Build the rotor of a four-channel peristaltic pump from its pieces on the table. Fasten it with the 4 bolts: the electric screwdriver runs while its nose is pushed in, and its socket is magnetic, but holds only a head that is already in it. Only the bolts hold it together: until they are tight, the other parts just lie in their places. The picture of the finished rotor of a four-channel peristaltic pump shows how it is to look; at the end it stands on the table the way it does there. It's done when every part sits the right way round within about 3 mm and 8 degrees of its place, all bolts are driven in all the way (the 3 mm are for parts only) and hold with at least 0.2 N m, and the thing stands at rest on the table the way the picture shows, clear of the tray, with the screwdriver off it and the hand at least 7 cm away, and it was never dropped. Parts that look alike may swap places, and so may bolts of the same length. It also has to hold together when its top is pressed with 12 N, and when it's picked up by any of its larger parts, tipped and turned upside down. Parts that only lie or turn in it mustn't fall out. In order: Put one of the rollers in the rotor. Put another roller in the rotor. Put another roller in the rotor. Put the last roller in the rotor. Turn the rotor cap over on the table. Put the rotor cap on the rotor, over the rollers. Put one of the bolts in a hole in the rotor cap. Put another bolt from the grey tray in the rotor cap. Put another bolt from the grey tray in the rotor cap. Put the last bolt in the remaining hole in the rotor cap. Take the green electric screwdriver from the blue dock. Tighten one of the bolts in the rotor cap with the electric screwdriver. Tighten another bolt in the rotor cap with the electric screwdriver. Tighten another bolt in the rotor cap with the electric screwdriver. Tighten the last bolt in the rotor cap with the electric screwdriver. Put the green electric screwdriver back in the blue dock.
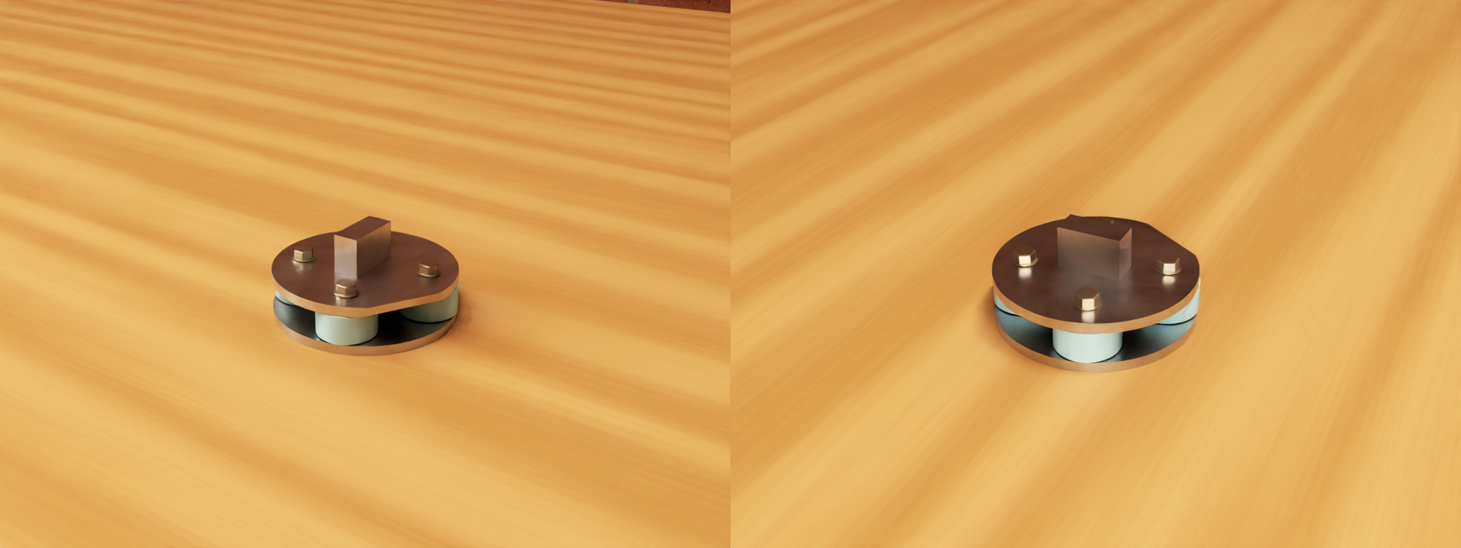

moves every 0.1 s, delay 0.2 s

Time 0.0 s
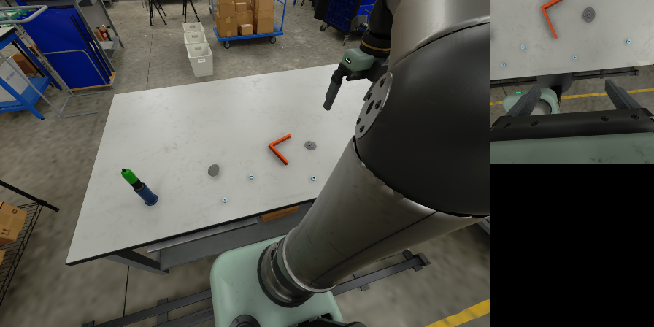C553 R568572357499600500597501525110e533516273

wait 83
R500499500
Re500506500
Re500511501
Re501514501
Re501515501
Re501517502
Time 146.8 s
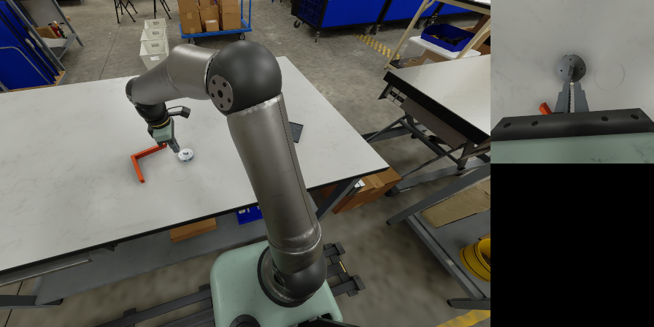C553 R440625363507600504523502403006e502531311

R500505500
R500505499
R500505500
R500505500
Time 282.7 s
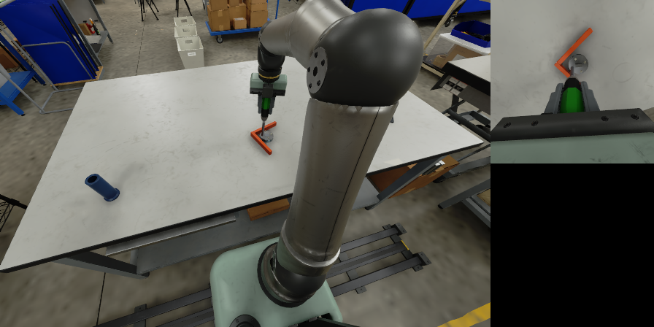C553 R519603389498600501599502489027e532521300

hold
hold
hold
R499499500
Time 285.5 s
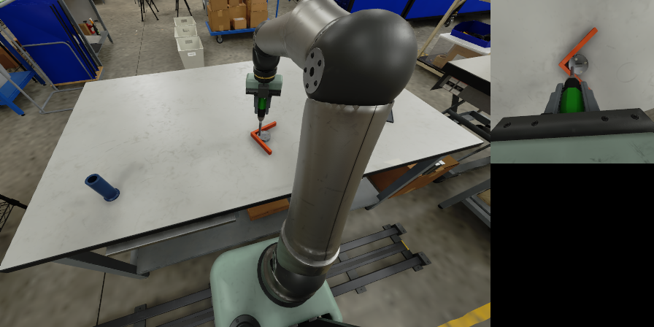C553 R516603390499600501599501489027e531521301

hold
hold
R499501500
R499501501500500501500
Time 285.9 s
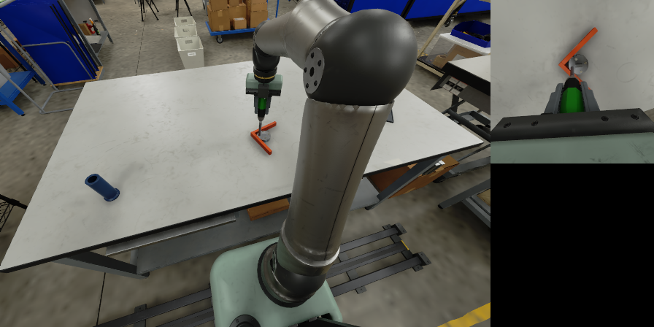C553 R516603390499600501599501489027e531521301

R505502499503500507500
R511502495507500514500
R515502493510500518500
R516503493510500519500
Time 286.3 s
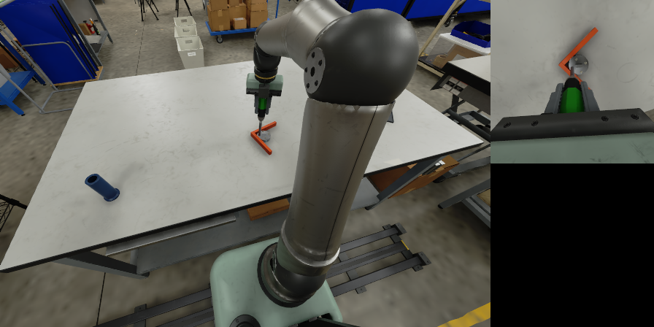C553 R516603389496600502599505489027e532521300

R516505492509500519500
R514506493509500517500
R508500496
R503493499500500501500
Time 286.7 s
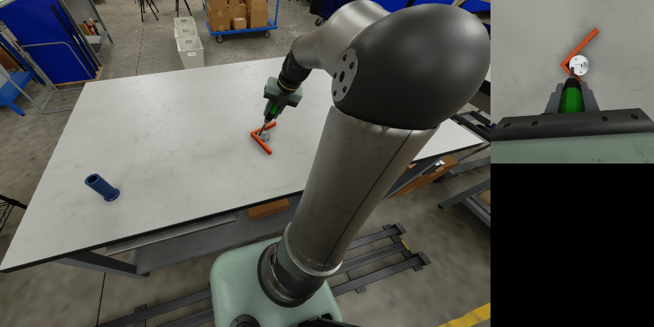C553 R523604386469594516594533492027e535518290

R500489505496500493500
R499487511493500487500
R497489514492500483500
R497491515492500482500
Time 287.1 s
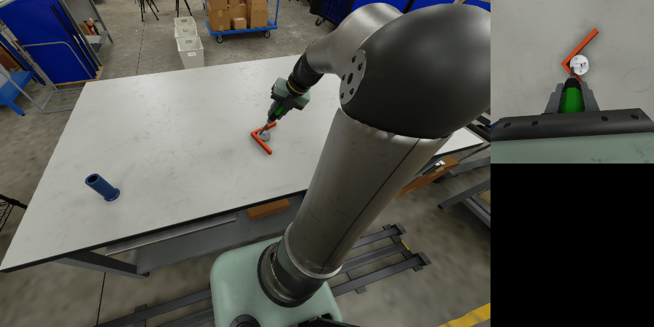C553 R526602386466592518593536492027e536518289

R498493515492500484500
R500496514493500486500
R501499509496500491500
hold
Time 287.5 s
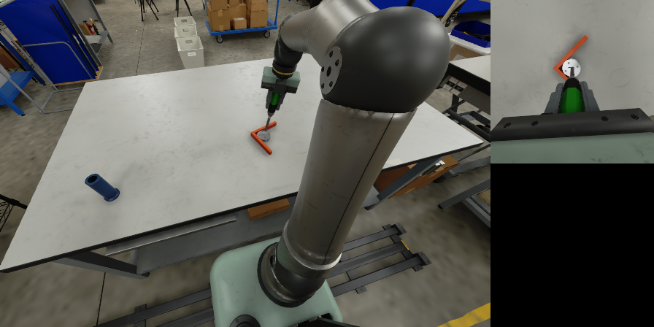C553 R525599392491599505599510490027e534521299

hold
hold
R500499500
hold
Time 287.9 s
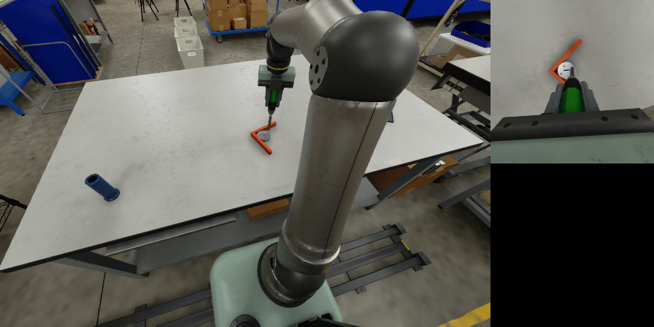C553 R525599394498600502599502489027e533522303

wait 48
R500500499
R500504496
R499506495
R500506496
R500505498
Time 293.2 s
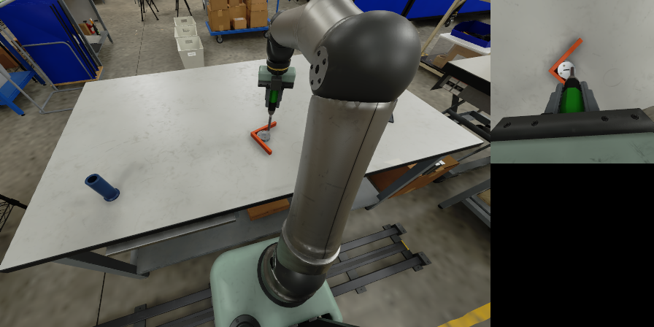C553 R525600393498600502599502489027e533522303

R500504499
R500503499
R500502499
R500503499
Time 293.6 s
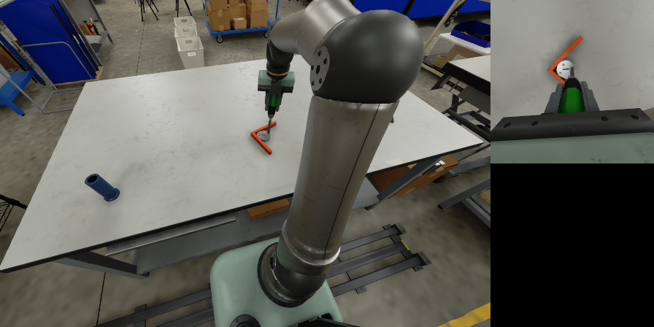C553 R525602392498600502599502489027e533522302

R500504500
R500505500
hold
R500505499
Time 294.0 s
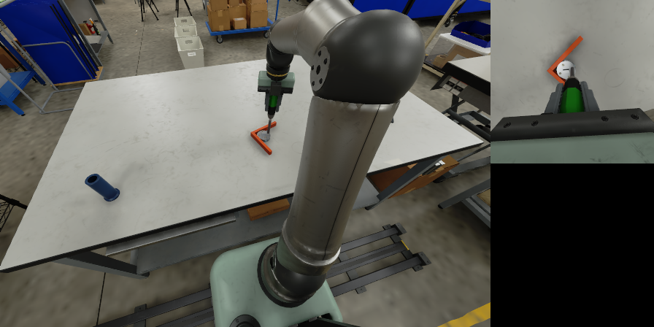C553 R525602392498600502599502489027e533522302

hold
hold
hold
hold
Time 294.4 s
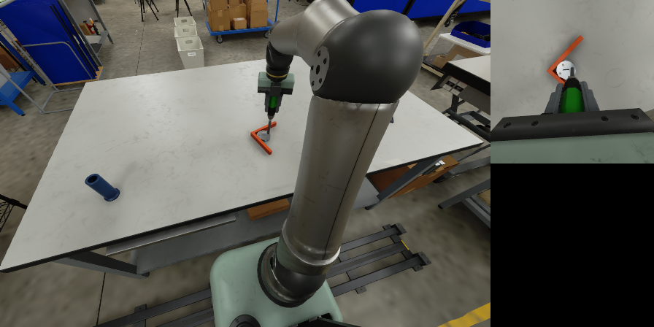C553 R525603392498600502599502489027e533522302

R500504500
R500505499
hold
hold
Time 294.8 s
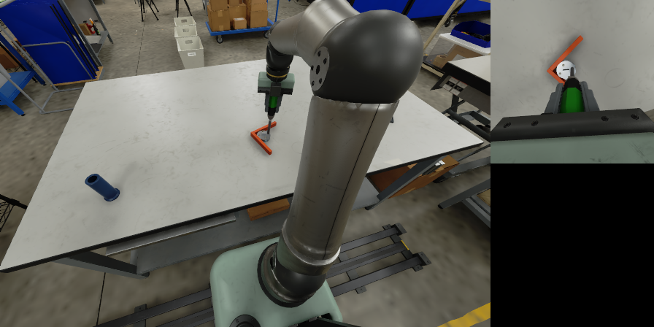C553 R525603392498600502599502489027e533522302

hold
hold
hold
hold
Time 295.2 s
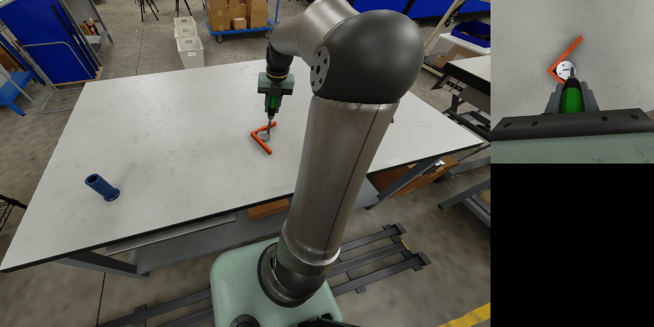C553 R525604392498600502599502489027e533522302

hold
R499503500
R499501500
R499500500
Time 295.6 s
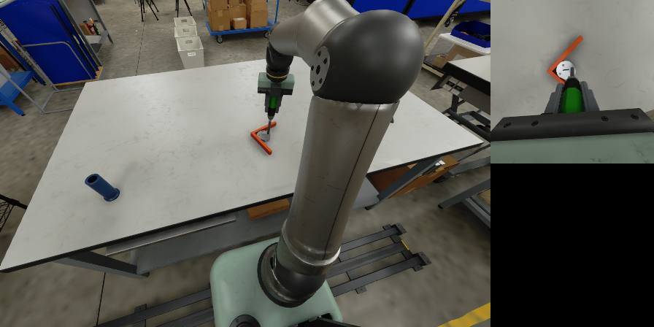C553 R525604392498600502599502489027e533522302

hold
hold
hold
hold
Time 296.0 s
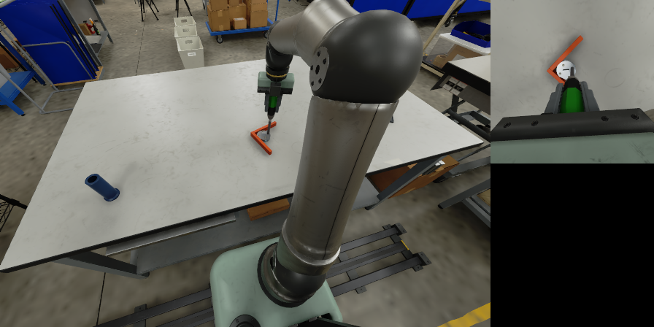C553 R525603392499600502599501489027e533522302

hold
hold
hold
hold
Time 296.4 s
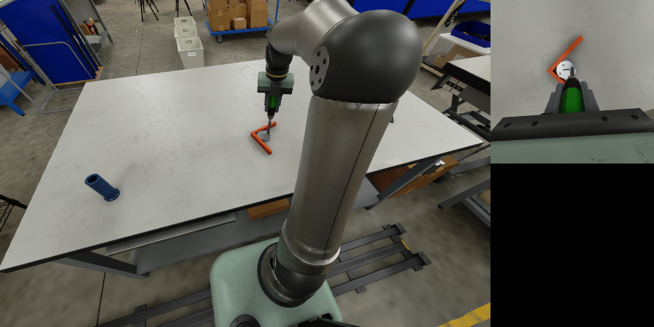C553 R525603392499600502599501489027e533522302

hold
hold
hold
hold
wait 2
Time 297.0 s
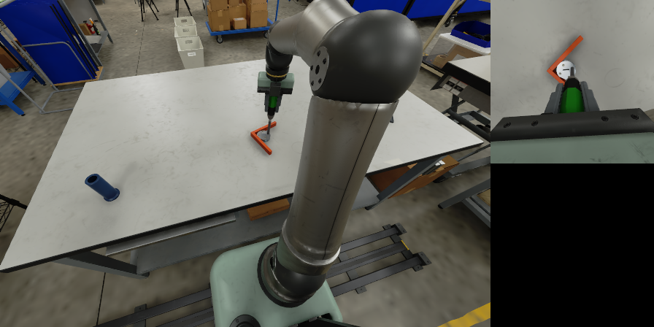C553 R525603392499600502599501489027e533522302

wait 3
R500504500
R500508500
R500510500
R501512500
R501515500
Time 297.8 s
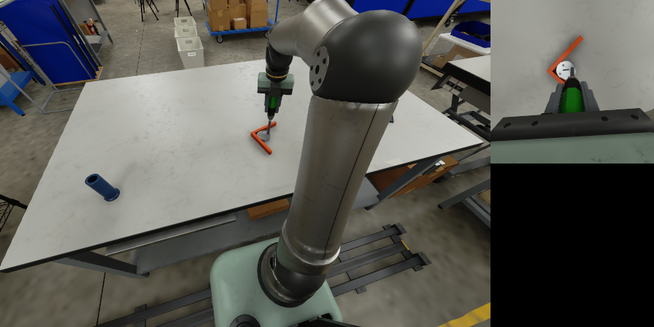C553 R525604392499600502599502489027e533522303

R501518500
R501519500
hold
hold
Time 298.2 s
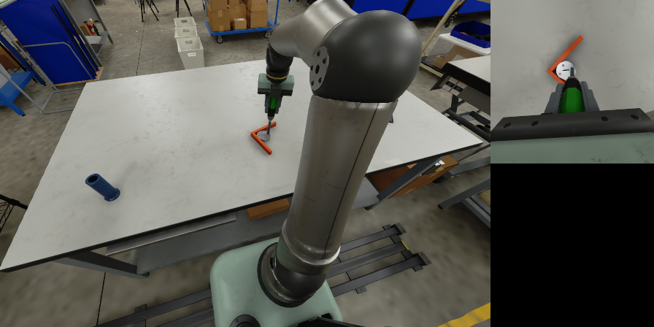C552 R525604392498600502599502489027e533522303

hold
hold
hold
hold
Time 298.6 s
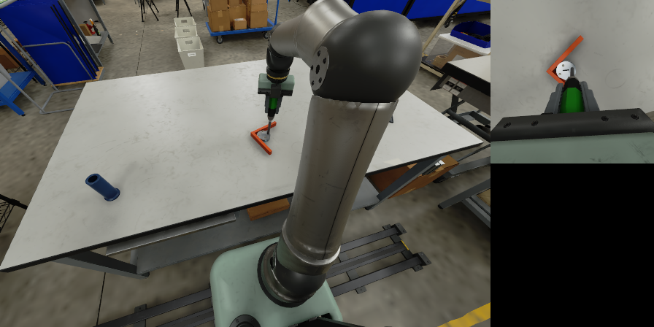C552 R525604393498600502599502489027e533522303

hold
hold
hold
hold
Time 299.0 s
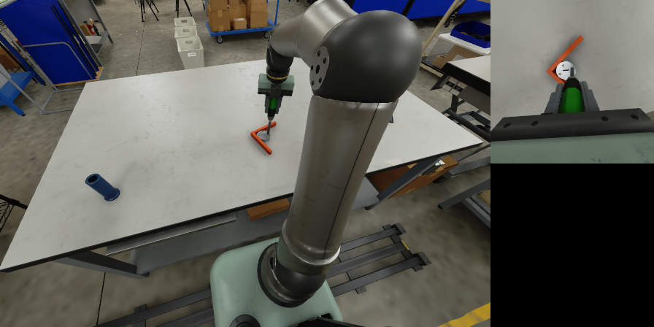C552 R525604392498600502599502489027e533522303

hold
hold
hold
hold
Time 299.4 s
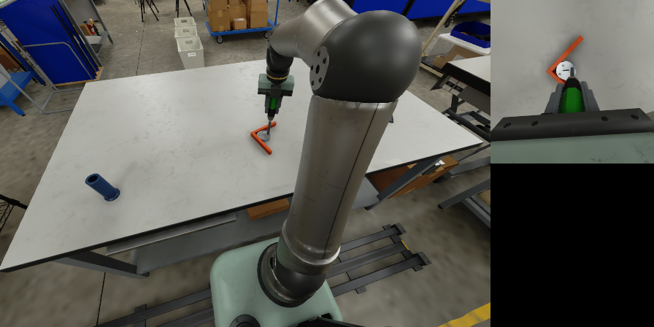C552 R525605392498600502599502489027e533522303

hold
hold
R500500502500500500500
hold
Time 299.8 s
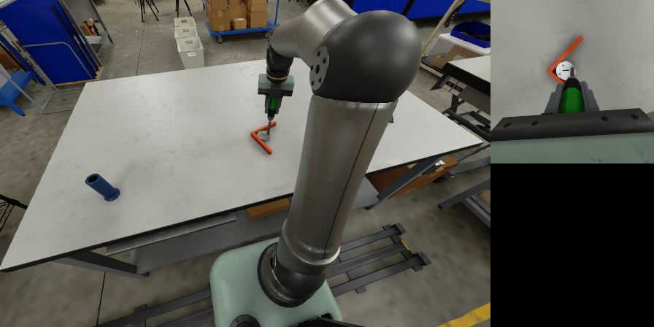C552 R525605392499600501599501490027e533522303

R499502502
hold
hold
hold
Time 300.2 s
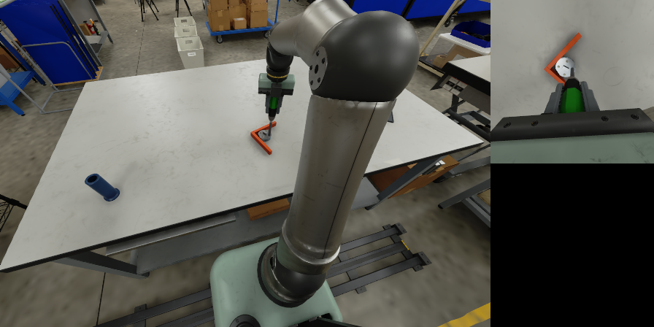C553 R526604391499600499599501490027e533522303

R500502504
R500501502
hold
R500501501
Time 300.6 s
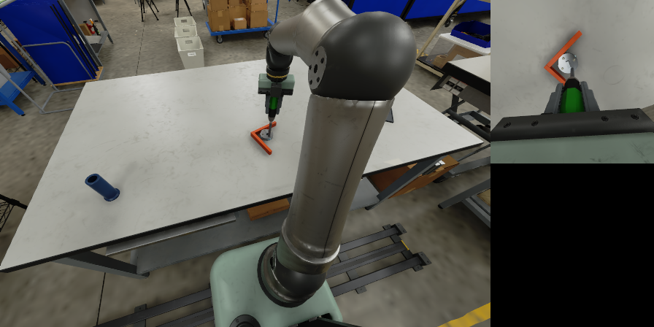C553 R525604391499600497600501490027e533522304

R500501501
R500501501
hold
hold
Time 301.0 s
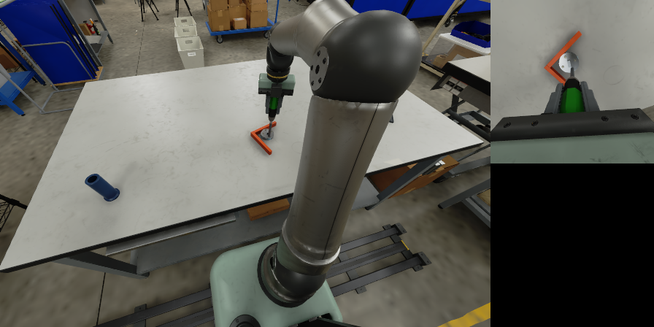C553 R526604390499600499599501490027e533522303

hold
hold
hold
hold
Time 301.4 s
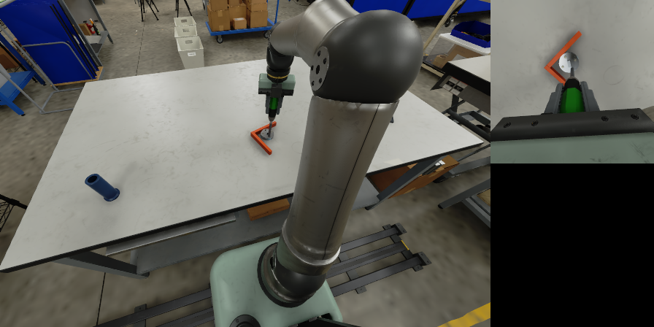C553 R526604390499600499599501490027e533522302

hold
hold
hold
hold
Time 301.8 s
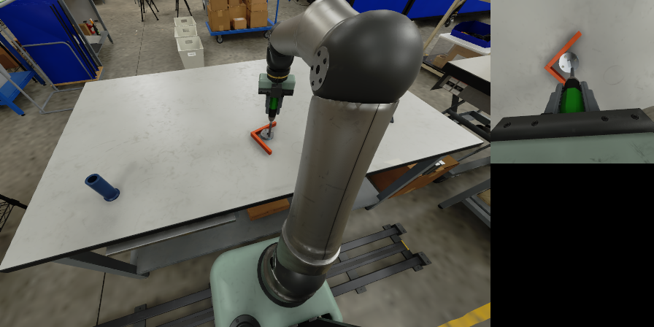C553 R526604390499600499599501490027e533522302

hold
hold
hold
hold
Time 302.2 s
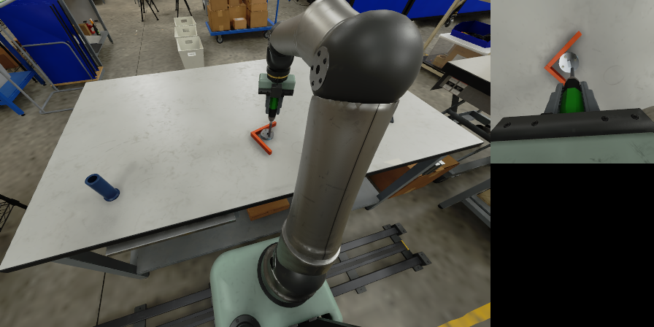C553 R526604390499600499599501490027e533522302

hold
hold
hold
hold
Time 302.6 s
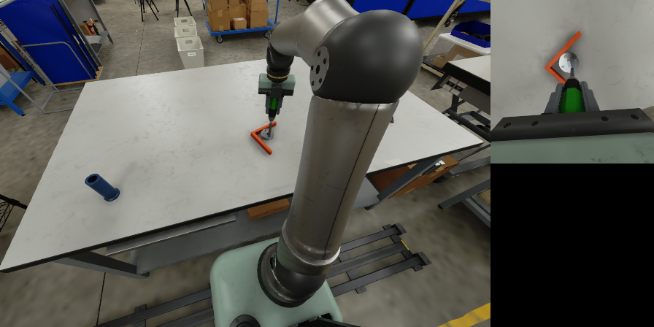C553 R526604390499600499599501490027e533522302

hold
hold
hold
hold
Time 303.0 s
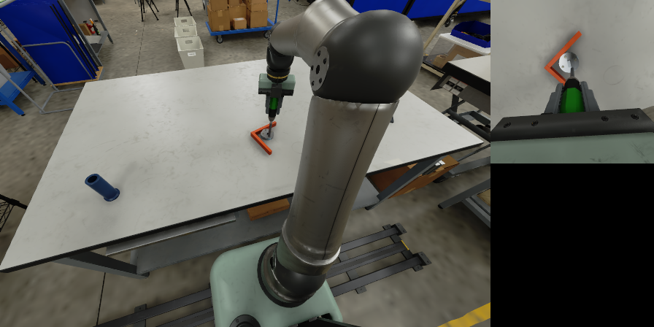C553 R526604390499600499599501490027e533522302

hold
hold
hold
hold
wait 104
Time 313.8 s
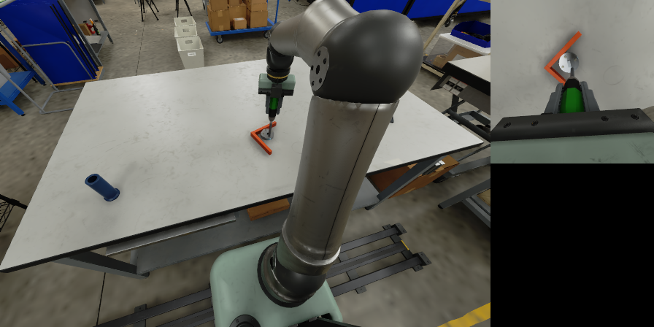C553 R526604390499600499599501490027e533522302

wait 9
R499500500502500501500
R499499498503501501500
R497498496503501501500
R493498495
R491498494501500500500
R490498494
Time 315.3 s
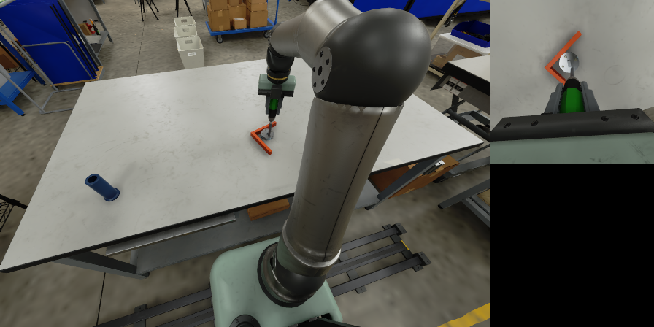C553 R525604389498600502599502489027e533521300

R491498495
R494499498
R496499499
hold
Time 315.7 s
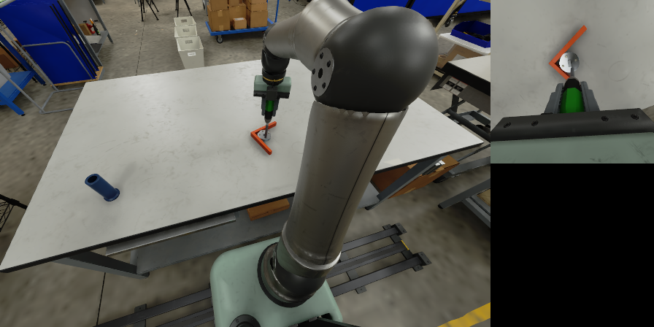C553 R521603387499600503599501489027e532520297

hold
hold
hold
hold
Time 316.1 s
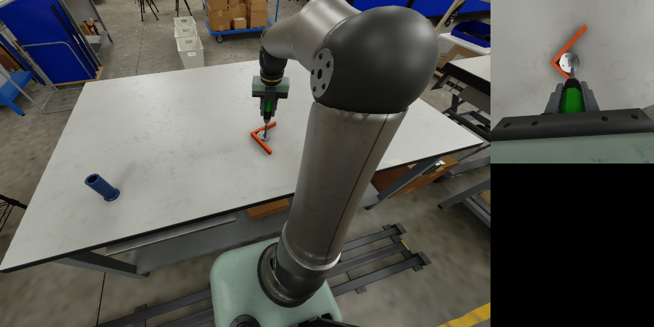C553 R521603386500600503599500489027e532520297

hold
hold
hold
hold
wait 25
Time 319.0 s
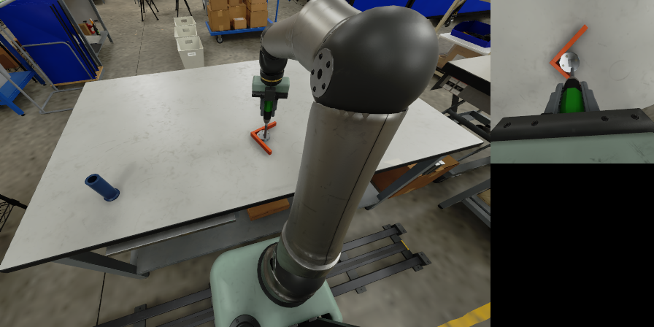C553 R521603386500600503599500489027e532520297

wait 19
R499500500500502502500
R499501499500506502500
R498501499500512502500
R497500500500517501500
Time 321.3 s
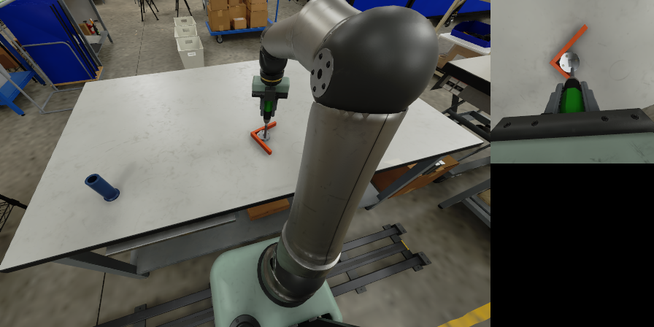C553 R521603386500600503599501488027e532520297

R496500500500520501500
R496499501500522501500
R495499501500523502500
R496500501500523501500
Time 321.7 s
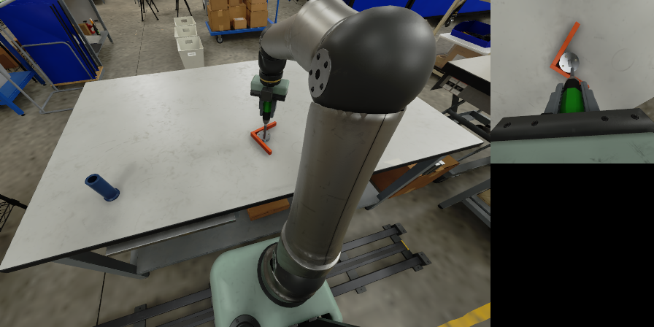C553 R520604386500600503594501465027e531520297

R496500501501523501500
R496499502501522501500
R496500503501522501500
R496500503501523501500
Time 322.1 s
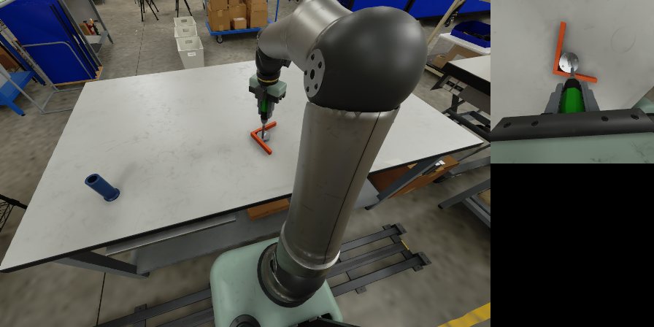C553 R519604387501600503575501434027e530520298

R496499504501523501500
R497499504501522501500
R497499503501522501500
R498499503502523501500
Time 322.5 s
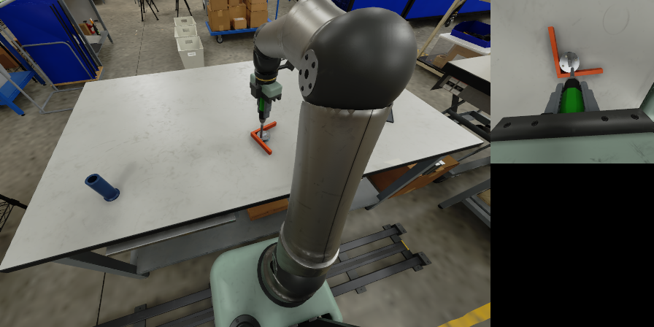C553 R518604388501600502548502412027e529521299

R498499504501523501500
R498499504501522500500
R498499504501519500500
R498499503501515500500
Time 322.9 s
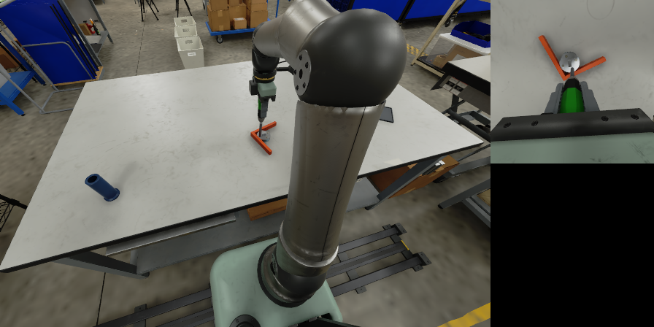C553 R518604389502600502515502401027e528521301

R499499502501509500500
hold
hold
hold
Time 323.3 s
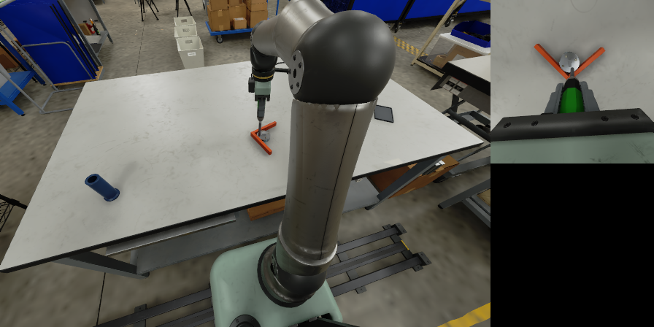C553 R517604390503600501492502400027e527522302

hold
R500499501501500501500
hold
hold
hold
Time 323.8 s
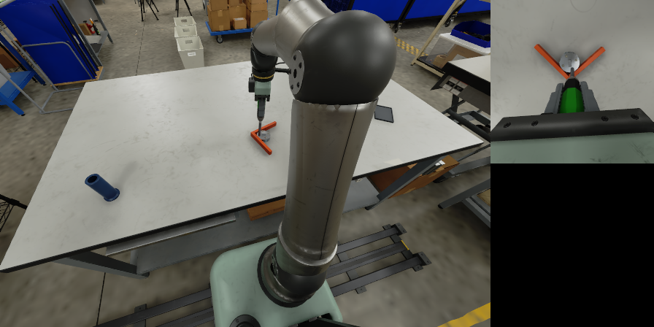C553 R518604390502600502492502400027e527522302

hold
hold
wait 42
R500501500
R500502501500500501500
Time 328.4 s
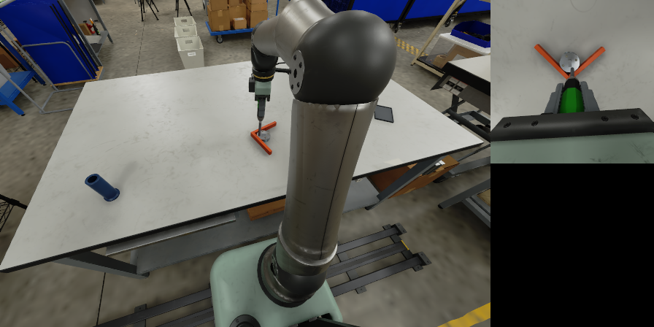C553 R518604390502600502492502400027e527522302

R503503506495500505500
R507503512489500510500
R509505515486500512500
R509507515486500512500
